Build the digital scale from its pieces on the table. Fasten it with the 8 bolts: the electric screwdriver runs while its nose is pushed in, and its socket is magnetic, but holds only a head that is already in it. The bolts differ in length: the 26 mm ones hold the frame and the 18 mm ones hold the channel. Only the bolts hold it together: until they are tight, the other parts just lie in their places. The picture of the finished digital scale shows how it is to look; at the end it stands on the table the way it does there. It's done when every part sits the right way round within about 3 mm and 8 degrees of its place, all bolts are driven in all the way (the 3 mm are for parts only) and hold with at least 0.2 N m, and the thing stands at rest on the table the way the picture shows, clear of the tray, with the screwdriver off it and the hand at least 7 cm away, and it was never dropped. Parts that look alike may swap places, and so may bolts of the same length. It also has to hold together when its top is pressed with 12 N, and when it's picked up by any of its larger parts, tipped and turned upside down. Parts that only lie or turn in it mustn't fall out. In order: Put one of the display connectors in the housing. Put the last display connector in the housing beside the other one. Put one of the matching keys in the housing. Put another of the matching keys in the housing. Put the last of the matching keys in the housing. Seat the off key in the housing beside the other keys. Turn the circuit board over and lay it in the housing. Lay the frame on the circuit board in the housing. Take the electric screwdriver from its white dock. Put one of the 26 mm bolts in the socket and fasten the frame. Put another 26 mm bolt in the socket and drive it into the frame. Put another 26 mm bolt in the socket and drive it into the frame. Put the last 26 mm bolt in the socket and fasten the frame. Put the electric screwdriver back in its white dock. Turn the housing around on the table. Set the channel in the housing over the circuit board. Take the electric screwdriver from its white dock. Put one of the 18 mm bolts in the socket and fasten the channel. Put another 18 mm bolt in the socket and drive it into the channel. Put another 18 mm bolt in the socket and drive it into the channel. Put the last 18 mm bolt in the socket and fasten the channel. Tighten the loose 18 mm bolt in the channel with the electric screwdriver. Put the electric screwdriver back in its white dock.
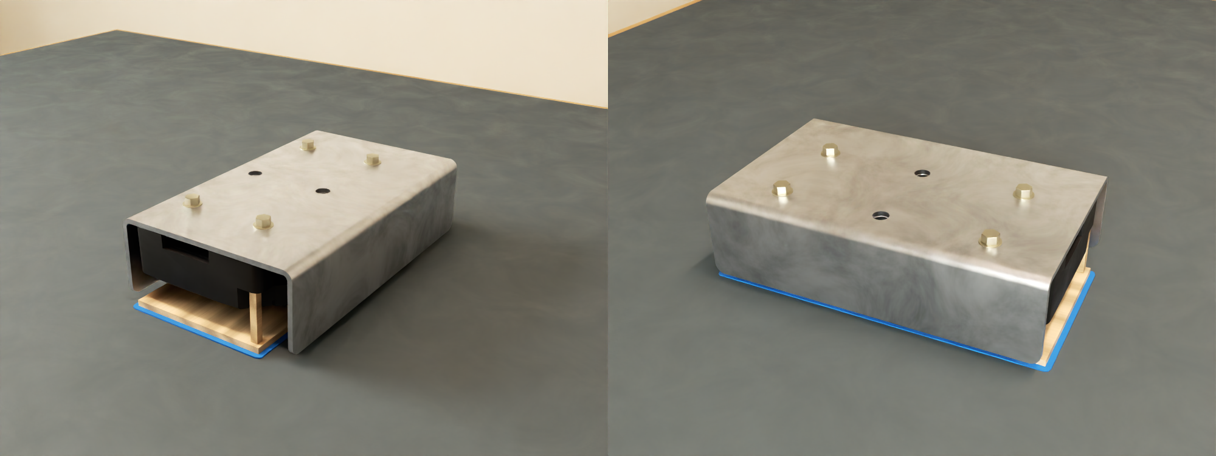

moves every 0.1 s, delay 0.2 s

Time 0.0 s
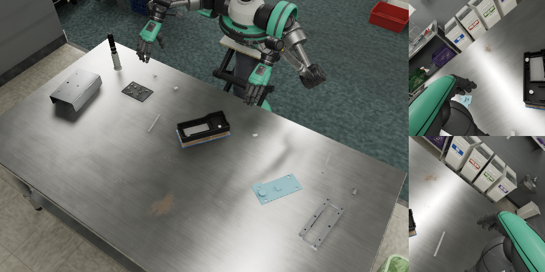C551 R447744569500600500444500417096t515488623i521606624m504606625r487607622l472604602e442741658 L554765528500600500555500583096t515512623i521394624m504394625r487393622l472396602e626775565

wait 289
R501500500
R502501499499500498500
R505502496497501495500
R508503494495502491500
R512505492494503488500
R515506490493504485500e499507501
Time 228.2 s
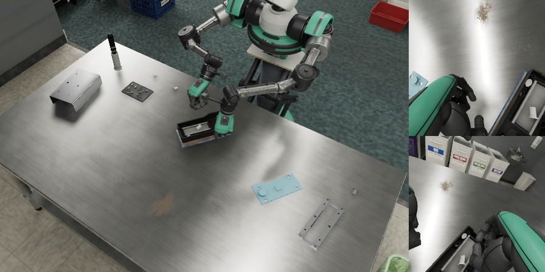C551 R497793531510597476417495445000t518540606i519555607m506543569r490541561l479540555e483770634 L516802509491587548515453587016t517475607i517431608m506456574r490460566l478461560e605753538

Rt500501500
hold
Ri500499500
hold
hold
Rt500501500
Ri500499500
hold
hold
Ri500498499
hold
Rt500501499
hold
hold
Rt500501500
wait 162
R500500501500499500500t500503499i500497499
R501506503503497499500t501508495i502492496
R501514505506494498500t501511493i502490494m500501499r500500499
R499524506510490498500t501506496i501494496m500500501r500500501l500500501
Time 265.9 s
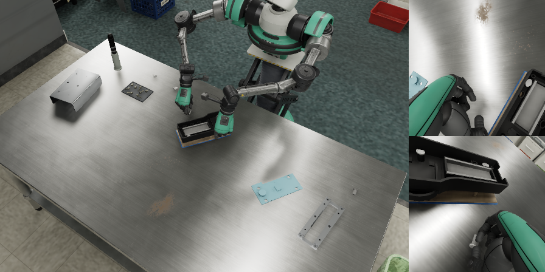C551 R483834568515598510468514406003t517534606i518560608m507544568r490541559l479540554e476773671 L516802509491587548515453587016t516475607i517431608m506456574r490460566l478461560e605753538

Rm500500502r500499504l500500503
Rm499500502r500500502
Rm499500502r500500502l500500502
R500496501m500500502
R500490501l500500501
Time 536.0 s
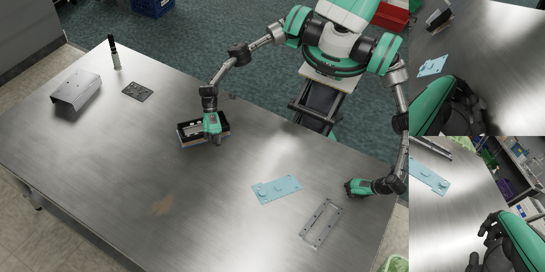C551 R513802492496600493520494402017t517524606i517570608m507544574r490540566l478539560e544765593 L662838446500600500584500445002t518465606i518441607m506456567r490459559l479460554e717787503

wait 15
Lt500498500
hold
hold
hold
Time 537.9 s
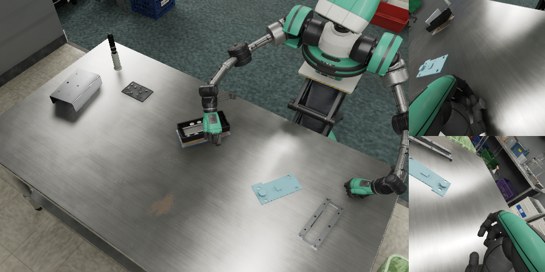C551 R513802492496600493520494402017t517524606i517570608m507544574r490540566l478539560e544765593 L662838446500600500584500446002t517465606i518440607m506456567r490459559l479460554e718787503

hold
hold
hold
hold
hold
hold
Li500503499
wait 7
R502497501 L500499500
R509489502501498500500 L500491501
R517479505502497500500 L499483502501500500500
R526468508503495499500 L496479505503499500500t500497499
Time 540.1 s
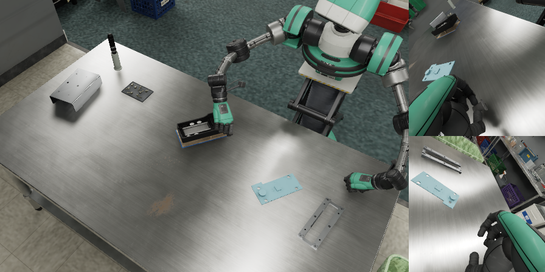C551 R528786497496600498531499405017t517524606i517570608m507544574r490540566l478539560e541762597 L657828451500600509586505449001t517465607i518441607m506456567r490459559l479460554e716786502

R548477508502478506500e500491496 L463483528518494500500
R550483509502475507500 L463483528518494500500
R550488509501474508500 L463484528518494500500
R548495509500473509500 L462485529518494501500
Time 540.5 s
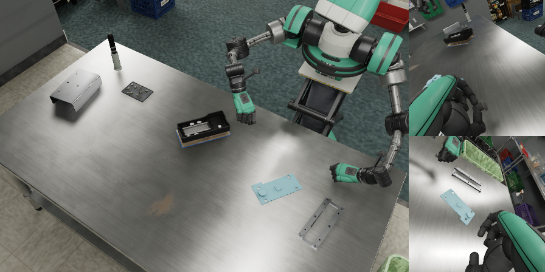C551 R548775501487599498558506419017t517524606i517570608m507544574r490540566l478539560e541758596 L640820464499594535590516459001t517465606i518441607m506456567r490459559l479460554e707787502

R546500508500473509500 L462486529518493501500
R544504506500473509500 L462486529518493502500
R542507506499473509500 L463486529518494503500
R541508506498473509500 L464486530518494503500
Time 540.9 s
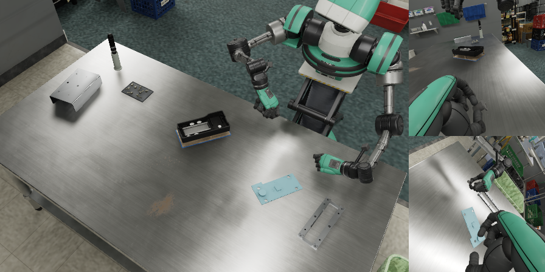C551 R568775504475596490584516448017t517524606i517570608m507544574r490540566l478539560e543759592 L623813477492581558593527474001t517465606i518441607m506456567r490459559l479460554e698792505

R540509507498474509500 L464486531517494503500
R540509506499474509500e506499488 L463487530517494503500
R538510505499474509500 L463487529517493503500
R533517502498476509500 L465487529517493504500
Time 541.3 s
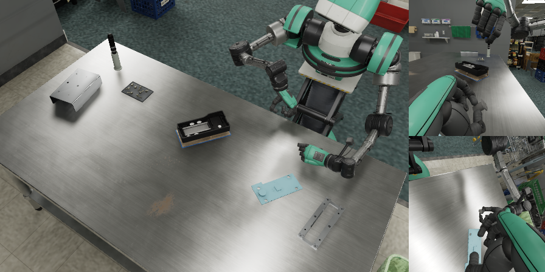C551 R585778507468592475594529484017t517524606i517570608m507544574r490540566l478539560e545760588 L606807491483562576593536491001t517465606i518441607m506456567r490459559l479460554e691797510

R524523498498480507500 L468487526516494504500e490511515
R509524494500488504500 L475490520512496503500e496506508
R497520493500496501500 L484494514508497502500
R496510496 L493498506e502502502
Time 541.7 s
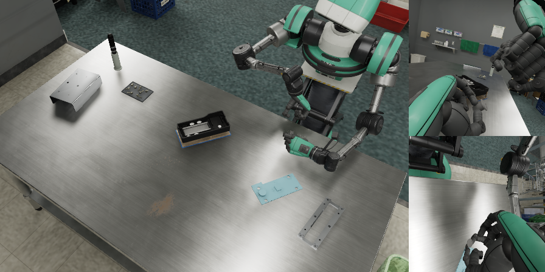C551 R596787506467587464591539511017t517524606i517570608m507544574r490540566l478539560e549762583 L592800502474543587591541507001t517465606i518441607m506456567r490459559l479460554e686801516

R498502499
L501499500
hold
hold
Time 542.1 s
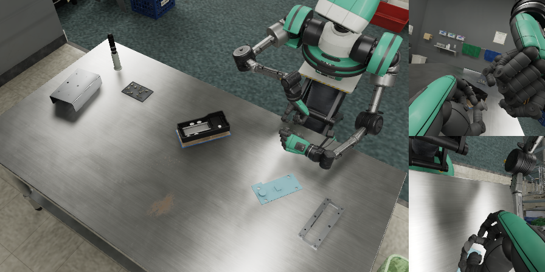C551 R594790505467587464592539511017t517524606i517570608m507544574r490540566l478539560e549764583 L590800503472539588590542510001t517465606i518441607m506456567r490459559l479460554e687802517

hold
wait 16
Li500502500
hold
hold
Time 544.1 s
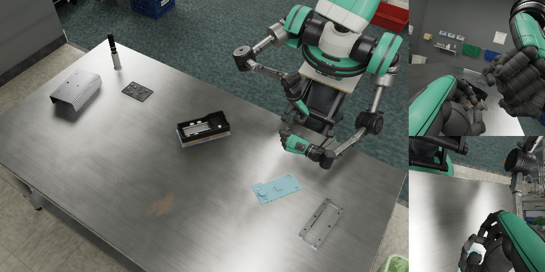C551 R594790505468587464592539511017t517524606i517570608m507544574r490540566l478539560e549764584 L590800503472539588590542510001t517465606i518441607m506456567r490459559l479460554e687802517

Lt501496498
hold
hold
hold
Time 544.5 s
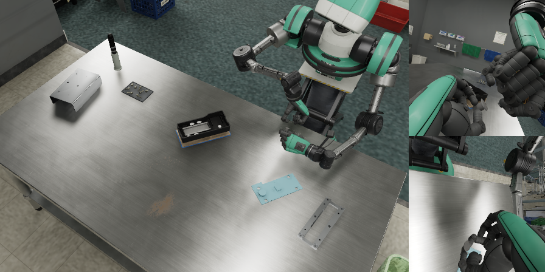C551 R594790505468587464592539511017t517524606i517570608m507544574r490540566l478539560e549764584 L590800503472539588590542510001t517465606i518441608m506456567r490459559l479460554e687802517

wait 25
Li501503498
hold
hold
Li500502499
hold
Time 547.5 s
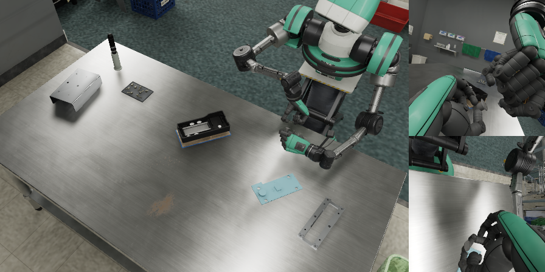C551 R594790505468587464592539511017t517524606i517570608m507544574r490540566l478539560e549764584 L590800503472539588590542510001t518465606i519442607m506456567r490459559l479460554e687802517

hold
hold
hold
hold
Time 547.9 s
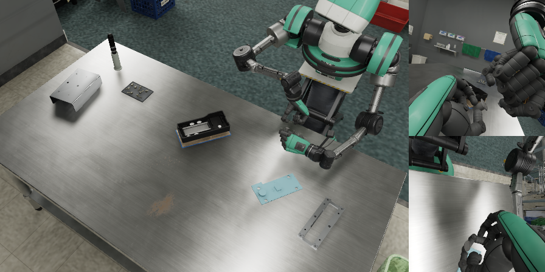C551 R594790505468587464592539511017t517524606i517570608m507544574r490540566l478539560e549764584 L590800503472539588590542510001t518465606i518442607m506456567r490459559l479460554e687802517

hold
Li500502500
hold
hold
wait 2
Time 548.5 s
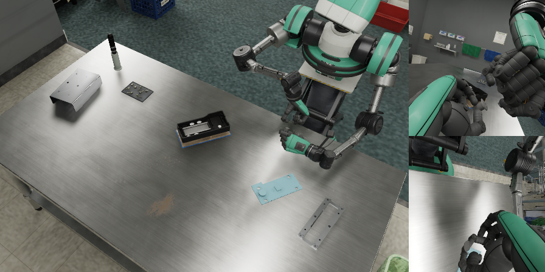C551 R594790505468587464592539511017t517524606i517570608m507544574r490540566l478539560e549764584 L590800503472539588590542510001t518465606i518441608m506456567r490459559l479460554e687802517

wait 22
Lt500497498
hold
hold
hold
